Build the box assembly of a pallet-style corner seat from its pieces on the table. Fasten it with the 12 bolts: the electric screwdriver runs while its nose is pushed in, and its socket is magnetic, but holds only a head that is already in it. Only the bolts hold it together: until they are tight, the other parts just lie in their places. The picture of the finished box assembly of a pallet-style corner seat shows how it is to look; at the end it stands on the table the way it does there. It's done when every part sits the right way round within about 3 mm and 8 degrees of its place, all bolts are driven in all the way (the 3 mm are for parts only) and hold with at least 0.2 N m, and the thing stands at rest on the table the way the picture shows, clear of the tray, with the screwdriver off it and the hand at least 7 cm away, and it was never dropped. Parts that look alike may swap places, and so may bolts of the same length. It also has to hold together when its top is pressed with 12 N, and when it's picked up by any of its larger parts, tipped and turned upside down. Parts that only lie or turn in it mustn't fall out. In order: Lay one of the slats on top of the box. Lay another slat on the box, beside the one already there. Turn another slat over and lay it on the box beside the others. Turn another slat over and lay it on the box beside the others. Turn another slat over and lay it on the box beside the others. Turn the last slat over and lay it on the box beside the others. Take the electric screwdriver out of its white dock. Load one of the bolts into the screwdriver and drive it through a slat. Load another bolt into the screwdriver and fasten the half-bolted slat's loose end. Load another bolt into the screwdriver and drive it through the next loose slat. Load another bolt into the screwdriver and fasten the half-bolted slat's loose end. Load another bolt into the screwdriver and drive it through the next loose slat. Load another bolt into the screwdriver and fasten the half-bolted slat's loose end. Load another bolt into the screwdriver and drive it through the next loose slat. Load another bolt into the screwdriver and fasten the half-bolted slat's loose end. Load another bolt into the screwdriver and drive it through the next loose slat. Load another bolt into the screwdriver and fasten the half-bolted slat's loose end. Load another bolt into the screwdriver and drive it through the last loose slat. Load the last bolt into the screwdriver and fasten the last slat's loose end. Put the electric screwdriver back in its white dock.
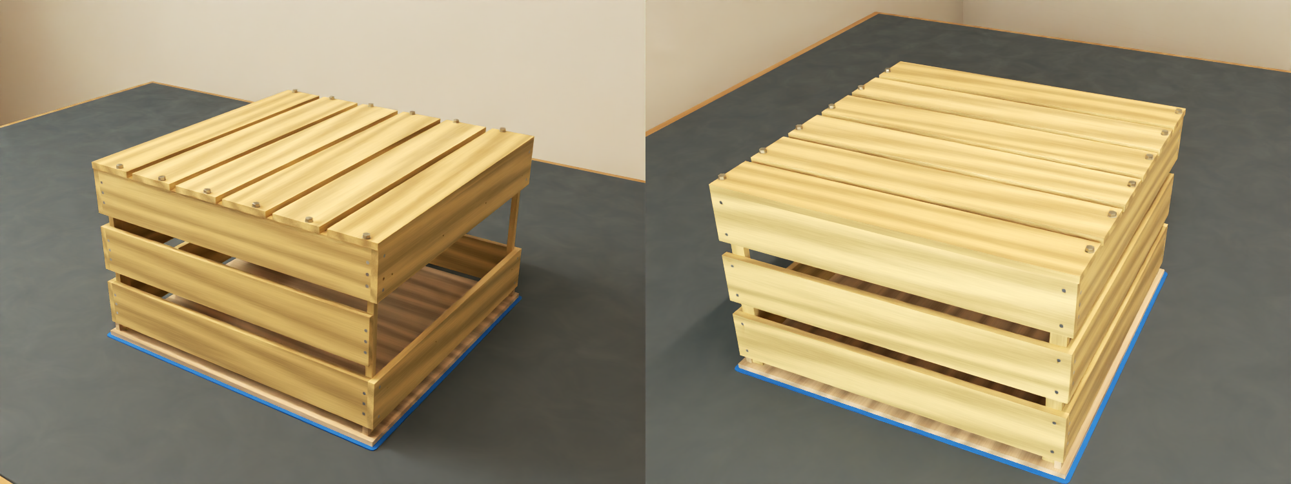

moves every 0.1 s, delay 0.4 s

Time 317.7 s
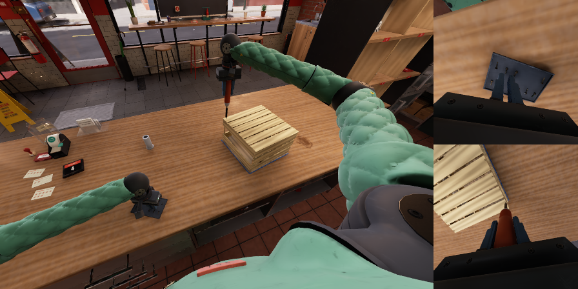C547 R513604437500600500405500469031e620573372 L426688322500600500400500508009e328618243 E479546

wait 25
R500499498
R500501497
R500502497
R500501497
R500501498
R500501498
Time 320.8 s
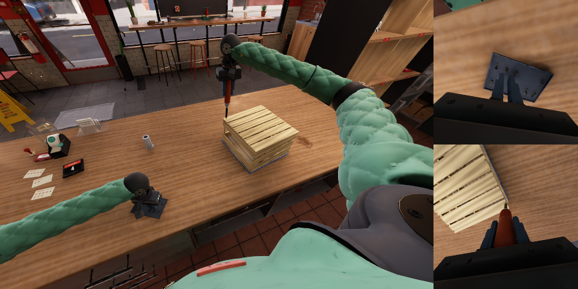C547 R513605436500600500405500469031e620573372 L426688322500600500400500508009e328618243 E479546

R499501499
R499500498
hold
R500498498
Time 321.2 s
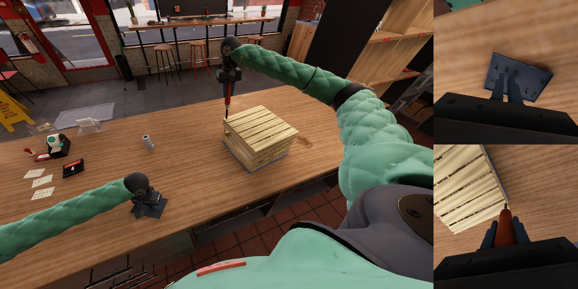C547 R513607436500600500405500469031e621574372 L426688322500600500400500508009e328618243 E479546

R501498499
hold
R499498500
hold
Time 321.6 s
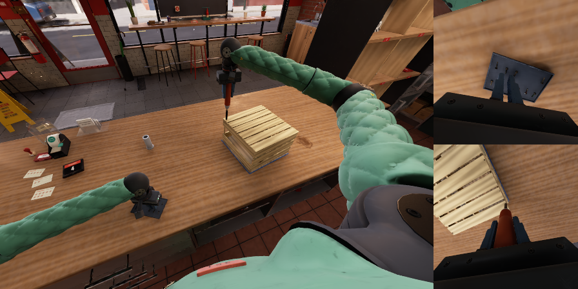C547 R513608436500600500405500469031e621574371 L426688322500600500400500508009e328618243 E479546

R498498499
R498498498
R499498497
hold
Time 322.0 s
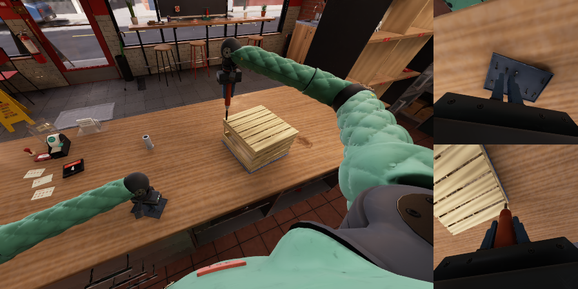C547 R513608436500600499405500469031e621574371 L426688322500600500400500508009e328618244 E479546

R501498497
R501498498
R500498499
R500498499
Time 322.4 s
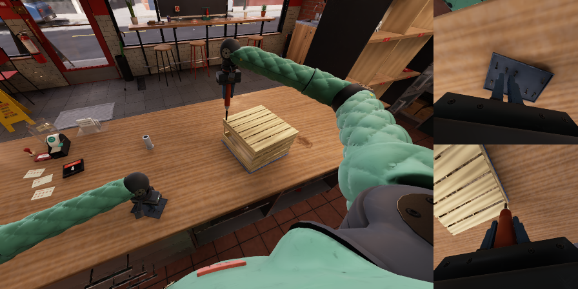C547 R513609436500600500405500469031e621575371 L426688322500600500400500508009e328618243 E479546

hold
R500498497
R500499496
R500499496
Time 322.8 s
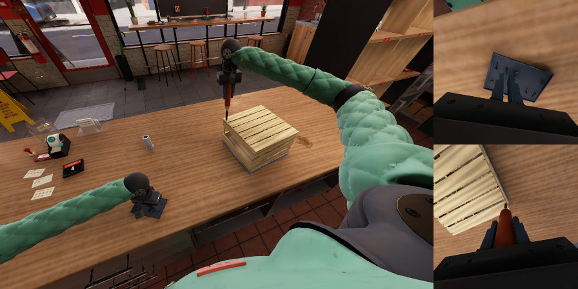C547 R513609436500600500405500469031e621575371 L426688322500600500400500508009e328618243 E479546

hold
R500499497
R499499498
R499499499
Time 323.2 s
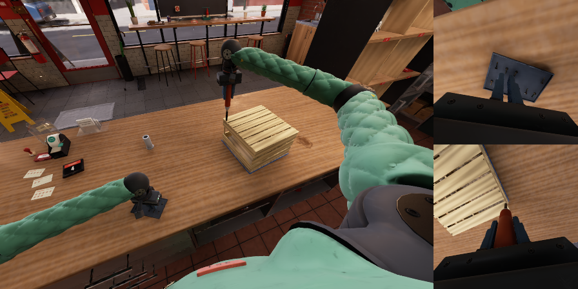C547 R514609435499600501405500469031e622575371 L426688322500600500400500508009e328618243 E479546

R499499500
hold
R499498499
hold
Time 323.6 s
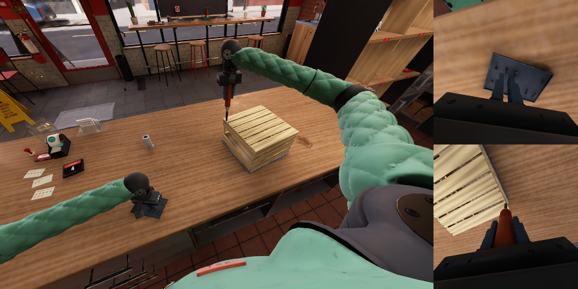C547 R513609435500600501405500469031e622575371 L426688322500600500400500508009e328618244 E479546

hold
hold
Re491516502
hold
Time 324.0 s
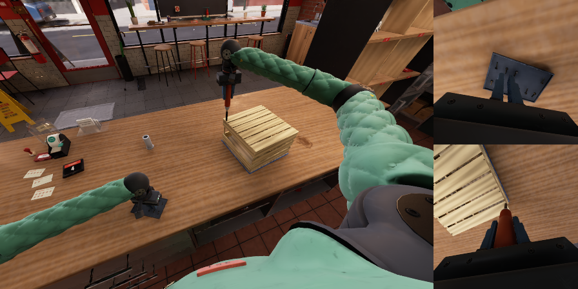C547 R513609436500600500405500469031e621575371 L426688322500600500400500508009e328618244 E479546

hold
hold
hold
hold
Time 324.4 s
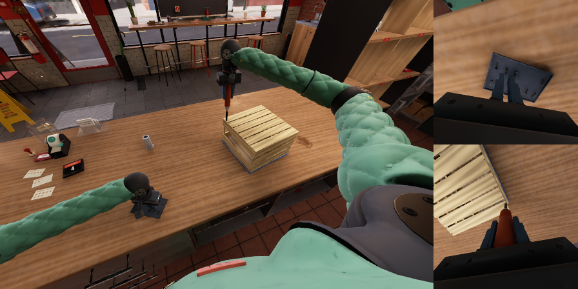C547 R513609436500600500405500469031e621577371 L426688322500600500400500508009e328618244 E479546

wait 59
L500500498
R500499499 L500501498
R500500499 L500503499
R499501498 L500504499500501500500
R499502498 L500504499
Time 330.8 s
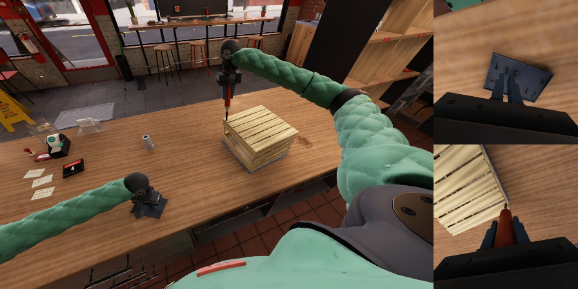C547 R513609436500600500405500469031e620578371 L426688322500600500400500508009e328618244 E479546

L500504499
R500501499 L500505499
L500504499
R500502499 L500503499
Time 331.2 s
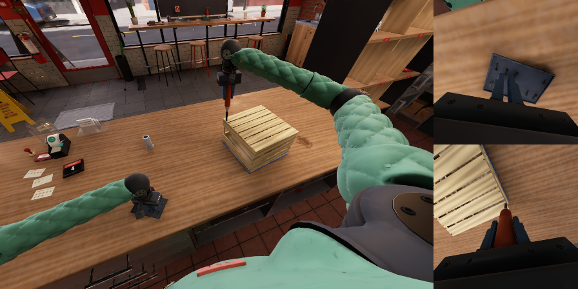C547 R513610436500600500405500469031e620579371 L426689322500600500400500509009e329619244 E479546

L500502500e500499504
L500502500
hold
hold
